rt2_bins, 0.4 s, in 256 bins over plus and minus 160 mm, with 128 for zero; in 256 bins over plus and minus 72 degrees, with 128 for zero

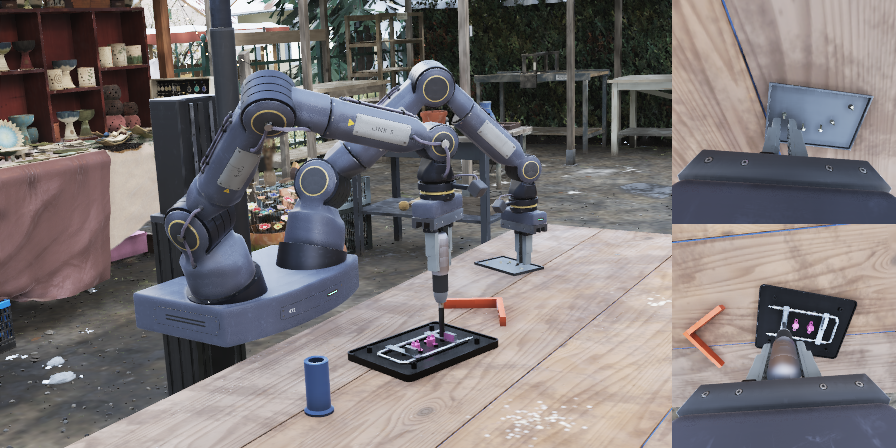R 493 -23 163, 0 -1 -100, 0 -100 1, 35. L 414 526 28, 0 0 -100, -93 36 0, 9. Base. Camera 1277 -1398 583, -58 79 -21, 81 58 -6

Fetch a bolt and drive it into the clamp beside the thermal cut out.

0 128 128 127 128 128 128 255 128 128 128 128 128 128 233 128 128 128
